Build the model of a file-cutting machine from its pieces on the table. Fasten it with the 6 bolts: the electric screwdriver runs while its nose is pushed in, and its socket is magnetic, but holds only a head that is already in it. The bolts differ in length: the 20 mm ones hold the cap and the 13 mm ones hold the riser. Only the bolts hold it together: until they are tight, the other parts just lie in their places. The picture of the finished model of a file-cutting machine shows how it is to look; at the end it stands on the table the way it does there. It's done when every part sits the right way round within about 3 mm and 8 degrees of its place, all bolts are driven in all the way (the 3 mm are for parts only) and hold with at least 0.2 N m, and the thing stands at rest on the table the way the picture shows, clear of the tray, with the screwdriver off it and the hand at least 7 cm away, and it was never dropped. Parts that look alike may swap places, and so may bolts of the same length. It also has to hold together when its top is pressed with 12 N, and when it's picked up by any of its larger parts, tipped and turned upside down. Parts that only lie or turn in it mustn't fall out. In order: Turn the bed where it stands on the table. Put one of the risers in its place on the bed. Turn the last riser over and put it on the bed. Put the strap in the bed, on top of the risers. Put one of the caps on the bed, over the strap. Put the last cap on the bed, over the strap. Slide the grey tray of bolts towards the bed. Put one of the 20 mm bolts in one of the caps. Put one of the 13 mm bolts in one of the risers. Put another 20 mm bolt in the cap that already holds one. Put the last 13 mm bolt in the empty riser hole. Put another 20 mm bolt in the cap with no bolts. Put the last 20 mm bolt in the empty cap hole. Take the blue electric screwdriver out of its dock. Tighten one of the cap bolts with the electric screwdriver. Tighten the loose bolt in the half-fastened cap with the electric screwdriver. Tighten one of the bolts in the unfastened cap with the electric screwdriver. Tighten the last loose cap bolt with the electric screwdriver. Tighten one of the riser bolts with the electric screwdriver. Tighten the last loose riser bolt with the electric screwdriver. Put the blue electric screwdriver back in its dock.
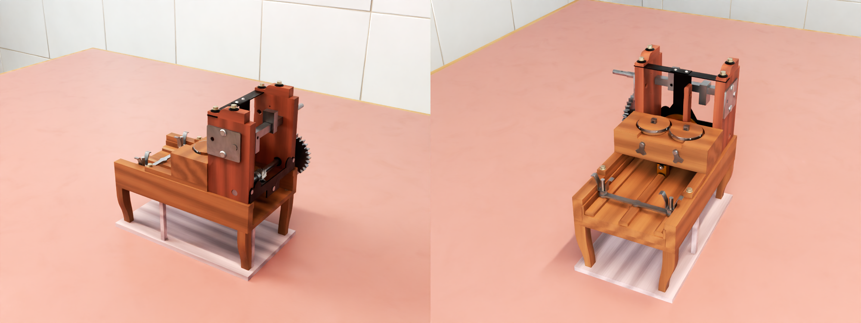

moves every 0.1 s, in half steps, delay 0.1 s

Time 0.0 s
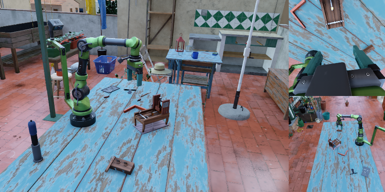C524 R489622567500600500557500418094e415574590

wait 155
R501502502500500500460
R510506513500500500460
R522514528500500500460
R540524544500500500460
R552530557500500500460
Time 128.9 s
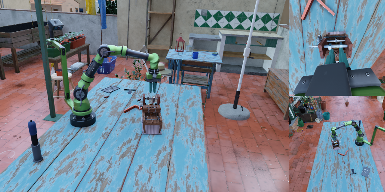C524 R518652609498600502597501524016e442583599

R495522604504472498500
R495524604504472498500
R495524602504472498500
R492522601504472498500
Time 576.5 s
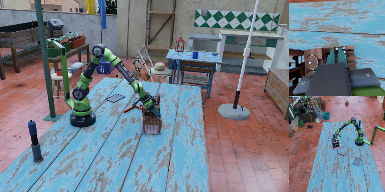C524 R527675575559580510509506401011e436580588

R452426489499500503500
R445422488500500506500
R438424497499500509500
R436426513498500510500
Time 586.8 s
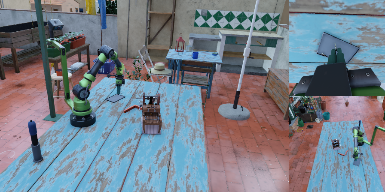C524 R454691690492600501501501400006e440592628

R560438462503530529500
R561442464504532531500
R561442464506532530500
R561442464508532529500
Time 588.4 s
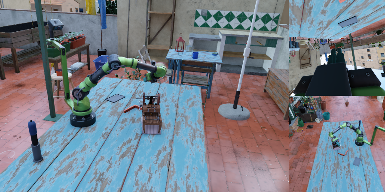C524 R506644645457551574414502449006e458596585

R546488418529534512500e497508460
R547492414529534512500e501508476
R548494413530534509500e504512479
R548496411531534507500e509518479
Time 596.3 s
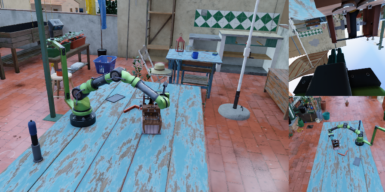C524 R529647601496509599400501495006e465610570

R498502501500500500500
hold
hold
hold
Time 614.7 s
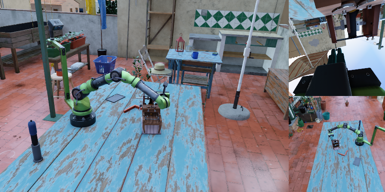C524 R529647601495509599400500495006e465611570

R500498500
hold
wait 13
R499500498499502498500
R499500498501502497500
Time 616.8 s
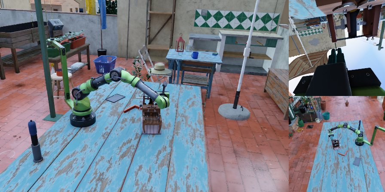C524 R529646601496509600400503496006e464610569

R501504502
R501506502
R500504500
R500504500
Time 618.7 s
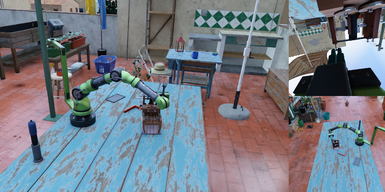C524 R529648601496509599400503496006e465610569

R500510500
R500508500
R500508500
R500506500
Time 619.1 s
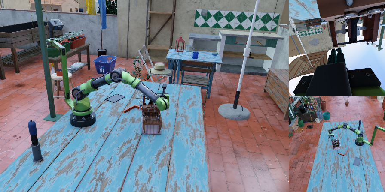C524 R529650601496509599400503496006e465611569

R500504500
R498504501
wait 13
R498500501
R500498500498500501514
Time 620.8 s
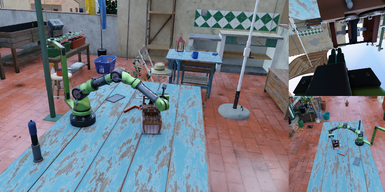C524 R529650601497509600400504496006e465611569

R500498500498500501505
hold
hold
R500500500
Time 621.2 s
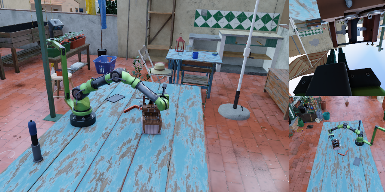C524 R529650601497510599400503496011e465611569

hold
hold
hold
hold
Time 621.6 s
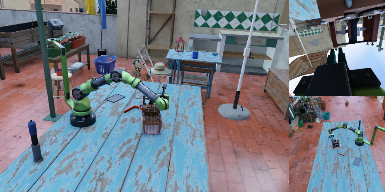C524 R529650601496510599400503496011e465611569

hold
hold
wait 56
R499488492
R495476489500498500519
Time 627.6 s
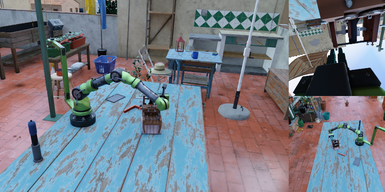C524 R529650601496510599400503496011e465611569

R485476521498494501500
R473484561494490500500
R467492583486480497500
R467496587479468496500
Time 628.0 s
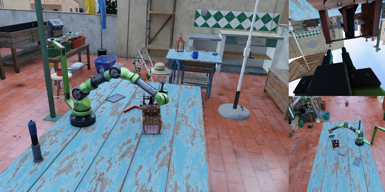C524 R524645609490514599401503490030e463606572

R467498587474462495500
R465498584473460492500
R466498585474458489500
R469500587473458487500
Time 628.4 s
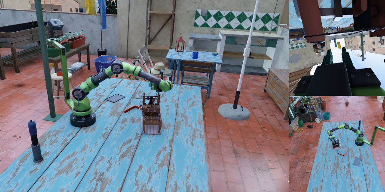C524 R517645628464533587408503461030e463603583

R465504584474458485500
R462508581478458483500
R459512578480458482500
R457516574479460481500
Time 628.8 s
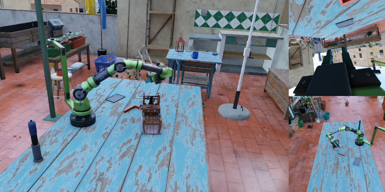C524 R509646647444553563426503433030e465604596

R454520573482460477500
R452524572484458476500
R450530566486458476500
R448536563487458473500
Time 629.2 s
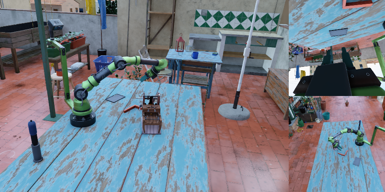C524 R499651663439571535452502412030e463604610

R445538562489458472500
R444540558491460473500
R444544553495460472500
R443548552497458471500
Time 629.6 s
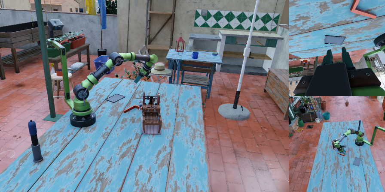C524 R486660676448585511483502401030e456602622

R440550549499458470500
R439548545501458471500
R440548542504460472500
R440552544506460472500
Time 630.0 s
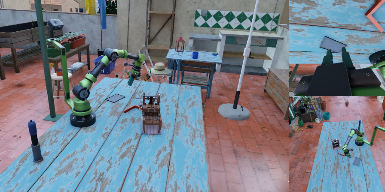C524 R473671687467594496516501401030e446597630

R439552545507458471500
R439552545510458472500
R440554544512462476500
R440556542513466479500
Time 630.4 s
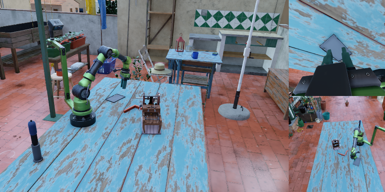C524 R459683697490599495546500411030e437594635

R443556539509476485500
R450552536505486491500
R469544524503494497500
R485532511
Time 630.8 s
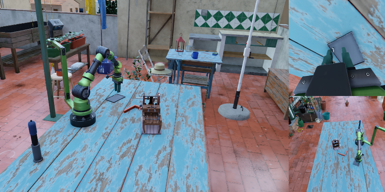C524 R447695705500600500560500420030e431596641

R495518504
R498506501
hold
hold
hold
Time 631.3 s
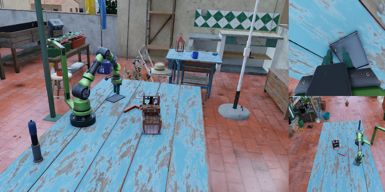C524 R446698706500600500560500420030e431598643

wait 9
R500500500500500500496
R502504499
R502508499
R502512499500502500506
R502512499
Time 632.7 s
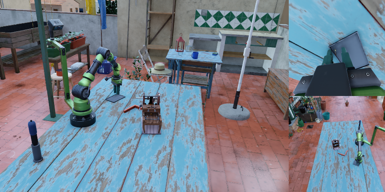C524 R447699706500600500560500420026e432598643

R499510498500502500500
R499508498
R500506500
R503504501
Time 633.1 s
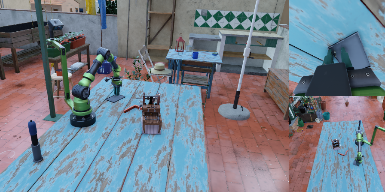C524 R447702706500600500559500419026e432599644

hold
hold
R499500498500500500496
hold
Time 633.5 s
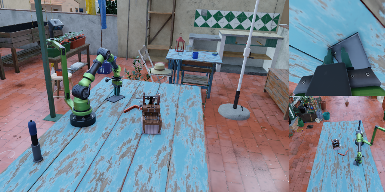C524 R447702706500600500559500419026e432599644

hold
R500500500500500500490
R500500500500500500496
hold
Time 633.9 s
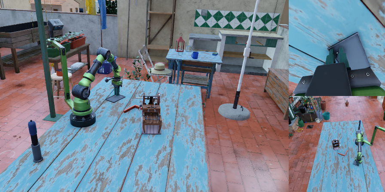C524 R447702705500600500559500419016e432599644

hold
R500500500500500500493
hold
hold
hold
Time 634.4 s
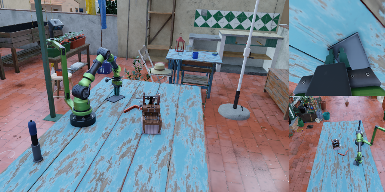C524 R447702705500600500559500419018e432599644

hold
hold
hold
hold
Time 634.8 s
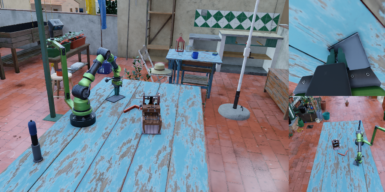C524 R447702705500600500559500419011e432599644

hold
R500500500500500500503
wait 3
R500500500500500500496
hold
hold
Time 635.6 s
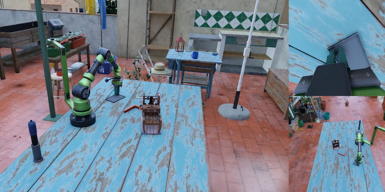C524 R447702705500600500559500419014e432599644

R500500500500500500505
R500500500500500500515
hold
hold
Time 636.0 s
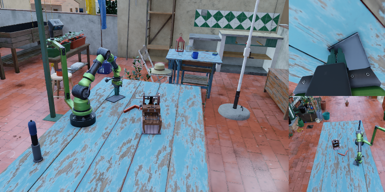C524 R447702705500600500559500419009e432599644

R500500500500500500520
hold
hold
R501494502
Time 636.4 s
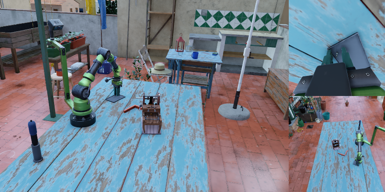C524 R447702705500600500559500419030e432599644

R501486502
R500486500
R500490500
R500494500
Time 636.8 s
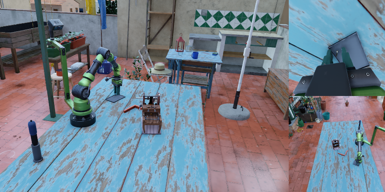C524 R447700706500600500559500419030e432598644

hold
hold
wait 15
R500498500498500501500
R498488501497502508500
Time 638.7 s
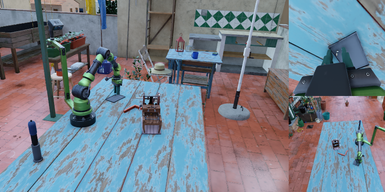C524 R447699706500600500559500419030e432598643

R498480501494506516500
R499478498488512529500
R498478496484516539500
R497478497482516544500
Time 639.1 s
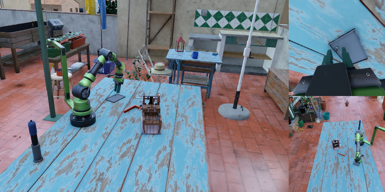C524 R447695705483598494553504415030e435600644

R497478499478516546500
R495484498476518547500
R491492495473516546500
R492506497475514543500
